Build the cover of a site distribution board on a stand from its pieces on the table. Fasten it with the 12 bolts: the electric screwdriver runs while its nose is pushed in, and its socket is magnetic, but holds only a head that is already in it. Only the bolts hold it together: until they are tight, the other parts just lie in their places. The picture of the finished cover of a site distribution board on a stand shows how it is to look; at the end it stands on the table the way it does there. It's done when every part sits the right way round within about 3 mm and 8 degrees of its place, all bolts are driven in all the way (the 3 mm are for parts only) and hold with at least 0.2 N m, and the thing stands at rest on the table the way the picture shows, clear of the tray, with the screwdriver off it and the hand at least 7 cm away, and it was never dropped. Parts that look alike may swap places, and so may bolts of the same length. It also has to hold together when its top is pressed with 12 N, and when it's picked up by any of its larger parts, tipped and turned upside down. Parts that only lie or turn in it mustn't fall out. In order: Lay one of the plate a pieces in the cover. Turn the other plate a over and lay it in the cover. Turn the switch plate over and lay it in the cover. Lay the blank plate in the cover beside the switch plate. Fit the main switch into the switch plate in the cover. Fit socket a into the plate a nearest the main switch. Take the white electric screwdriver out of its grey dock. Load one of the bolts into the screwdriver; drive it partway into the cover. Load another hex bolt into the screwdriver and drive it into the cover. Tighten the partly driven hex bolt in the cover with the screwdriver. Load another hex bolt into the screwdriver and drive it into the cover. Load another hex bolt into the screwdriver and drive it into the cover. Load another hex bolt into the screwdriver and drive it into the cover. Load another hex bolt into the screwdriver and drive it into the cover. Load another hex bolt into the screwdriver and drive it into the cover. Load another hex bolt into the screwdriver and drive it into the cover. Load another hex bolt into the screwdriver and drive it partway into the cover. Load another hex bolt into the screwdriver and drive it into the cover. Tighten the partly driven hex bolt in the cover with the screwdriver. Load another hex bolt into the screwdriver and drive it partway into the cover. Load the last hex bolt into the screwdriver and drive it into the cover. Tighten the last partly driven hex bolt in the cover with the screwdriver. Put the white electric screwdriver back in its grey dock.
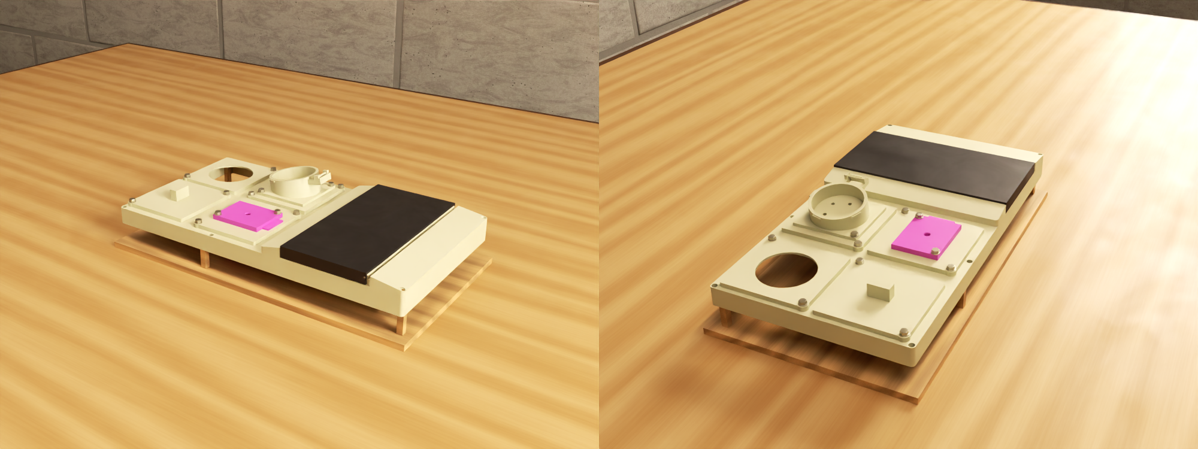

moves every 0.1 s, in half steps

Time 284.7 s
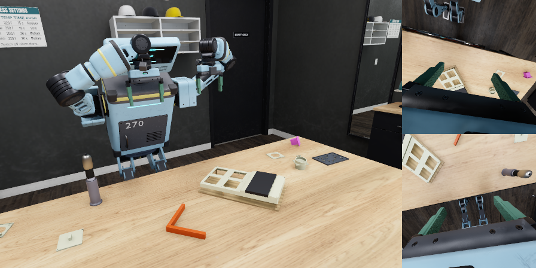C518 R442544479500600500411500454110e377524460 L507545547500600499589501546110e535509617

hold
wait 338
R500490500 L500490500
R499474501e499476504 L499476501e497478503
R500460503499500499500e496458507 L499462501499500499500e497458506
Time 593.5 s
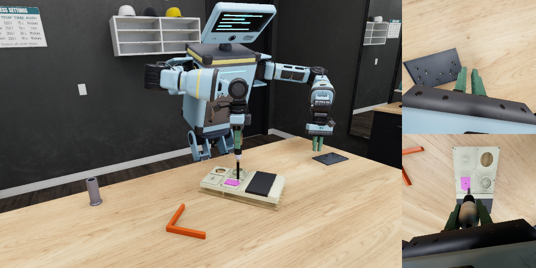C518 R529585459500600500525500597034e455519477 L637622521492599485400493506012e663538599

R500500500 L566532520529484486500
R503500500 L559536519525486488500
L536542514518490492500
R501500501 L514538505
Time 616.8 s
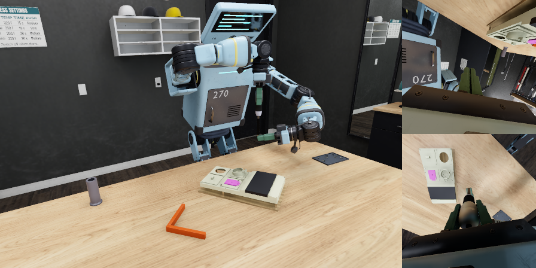C518 R557554500500600500525500597034e483504480 L557592499407520530469500405001e626559555

R500500500500486500500 L500496500
R499500501500470500500 L500496500500500503500
R499500501500450500500
R499500501500436500500
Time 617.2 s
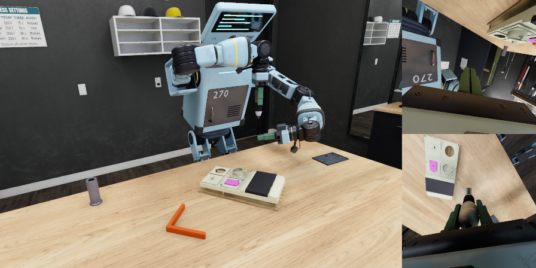C518 R557554500500600499497501600034e483505479 L557592499407519530469500405001e626559555

R499498501501430501500 L499500501
R499498501501428501500e499506499 L499498501
R499498501500428500500
R499500501500428500500
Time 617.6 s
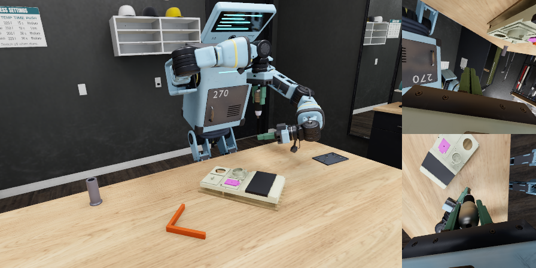C518 R557553500500600499447501585034e483507479 L557592500407519530469500405001e626559555

R499502501501430501500
R500498500500430500500 L500500500
R500498500500428500500
R500498500500434500500 L501500501
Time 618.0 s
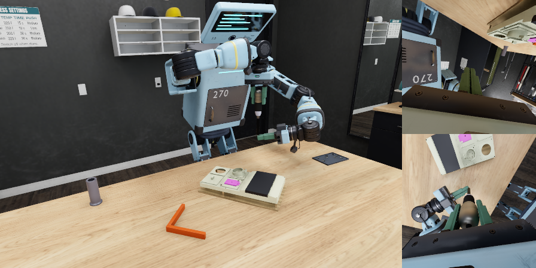C518 R557554500500600499411501546034e484510478 L557592500407519530469500405001e625559555

R499498499500458500500
hold
R500498500500498500500
hold
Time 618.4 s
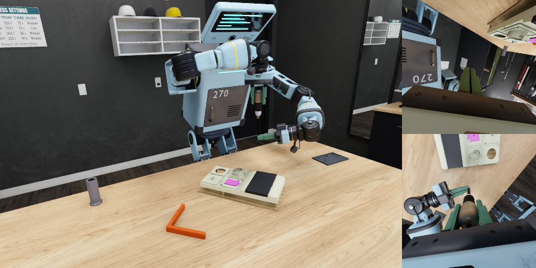C518 R557554500501600500406501535034e483511478 L557592500407519530469500405001e626559555

hold
hold
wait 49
L500500500500500500514
L500500500500500500507e507494498
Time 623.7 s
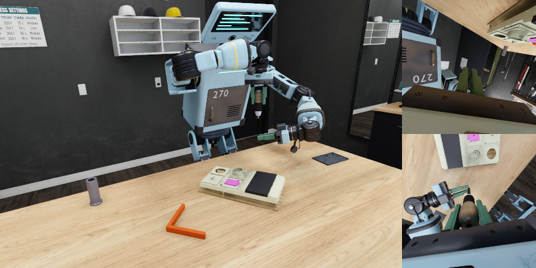C518 R557553500501600500406501535034e484511478 L557592500407519530469500405014e626559555

Re497494500
hold
L508498497499500499500
L525504496498500496500
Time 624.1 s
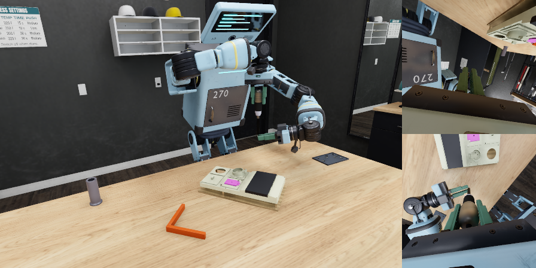C518 R557554500501600500406501535034e483510478 L558592499407520530469500405007e626558554

R494498495 L548508498498498490500
R485494486 L570518510495496479500
R472502474 L579528524493498469505
R456520456 L582534530492498465500
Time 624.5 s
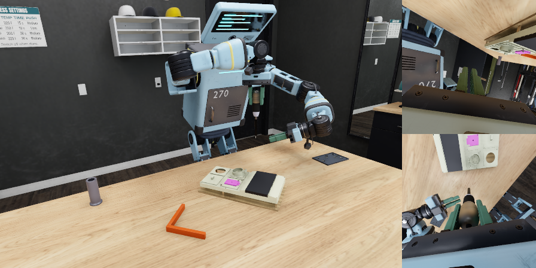C518 R553554496501600500406501535034e480510478 L573596502411537527471501404012e634553559

R443534441 L580538531492496465500
R433536434 L580536528492496465500
R431534433 L582534527492498462500
R433538434e427520503 L582532527492498462500
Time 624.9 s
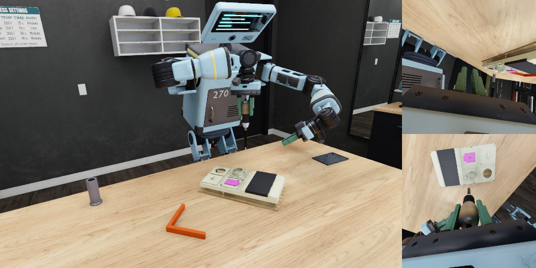C518 R539562482501600500406501535034e464517476 L591604508424561522474502403012e645547567

R435542432 L583530528492496462500
R437540427 L583532531493496463500
R435536429 L582528530492496465500
R434542436 L582532533492498465500
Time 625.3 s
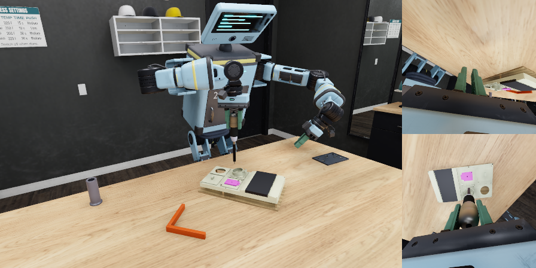C518 R525571466501600500406501535034e450522478 L609611515442580515478503402012e654540576

R440544444 L583532531492498462500e524468539
R450544454 L585530532492496462500
R466544469 L586528531490496464500
R484542485 L587532529493496463500
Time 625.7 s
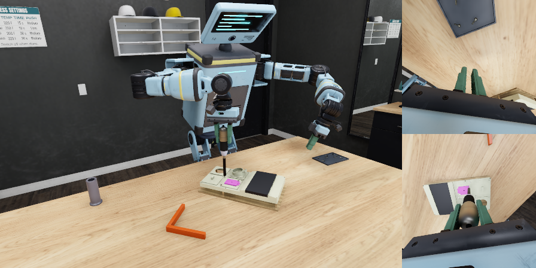C518 R515582458501600500406501535034e441526481 L627618522466594508481502402012e659535585

R498528496 L587530529493498463500
R503514500 L590530532492498462500
R503504500 L586532531492496465500
L577536526492496468500e508494521
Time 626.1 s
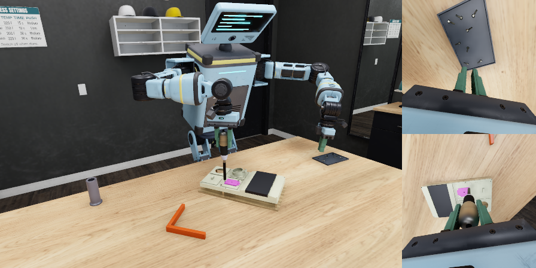C518 R515585457501600500406501535034e441528481 L646624528492600502484501401012e662533593

R500502500 L559540516495498476500
L529538507498500487500
R500500500 L506532503
L497518500
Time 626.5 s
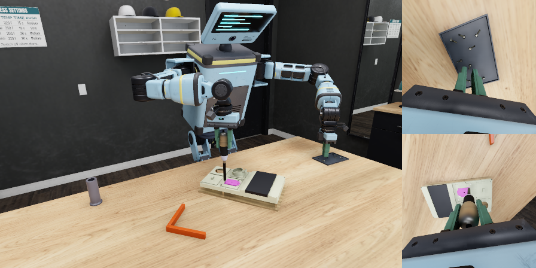C518 R515585457501600500406501535034e441528481 L651632529500600500484500401012e662534593

R499500501 L499506501
L499502501
R500500500
hold
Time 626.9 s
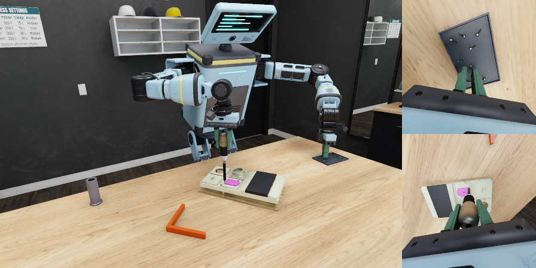C518 R515585457501600500406501535034e441528481 L651632530500600500484500401012e661535593

R500502500
R500502500
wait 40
R503502500 L500502500
L501504499500498500500
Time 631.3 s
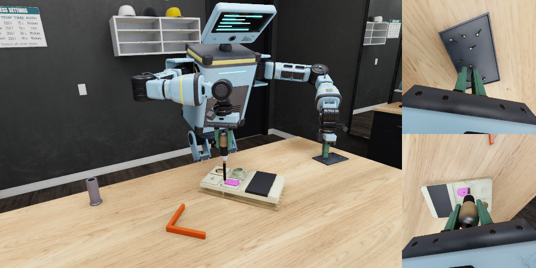C518 R516585457501600500406501535034e442528481 L651633530500600500485500401012e661535593

R503502500 L500506497
R501500499 L499506499
R503500497 L500506500
L500506500
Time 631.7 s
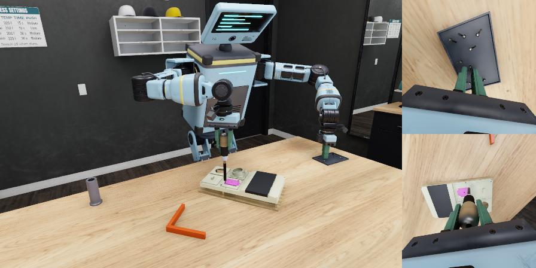C518 R516586457501600500406501535034e442529481 L651634529500600500485500401012e661536592

L499506501
R503498500 L499506501
L500506500500500500488
R500500500 L500504500
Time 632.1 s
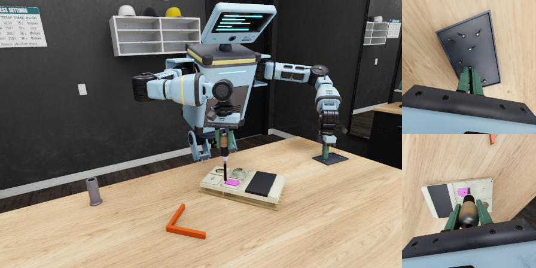C518 R516586457500600500406500535034e442529480 L651635529500600500485500401002e661536592

L500502503500500500500
hold
R500498500
L500502500
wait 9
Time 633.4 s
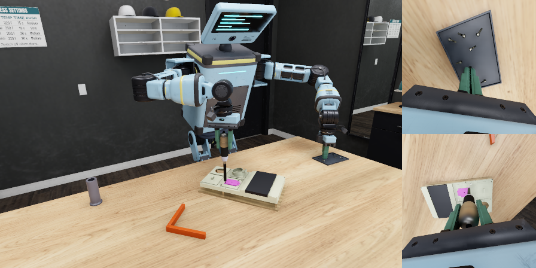C518 R516586457501600500406501535034e442529481 L651635529500600500485500401001e661536592

hold
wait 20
R499500501
R499502501
R499502501
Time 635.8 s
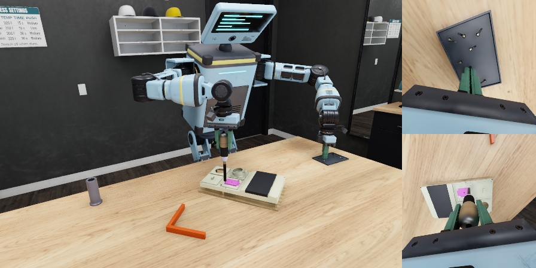C518 R516586457501600500406501535034e442529481 L651635529500600500485500401001e661536592

R499502501
hold
R500502500
hold
